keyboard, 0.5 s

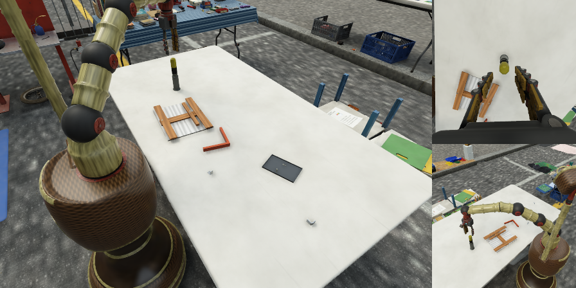R -259 557 1414, 0 100 0, 62 0 79, 56. Base. Camera 814, 0 68 74, 100 1 0

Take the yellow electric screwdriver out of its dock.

> d1 f55 s1 k1 e3 x6
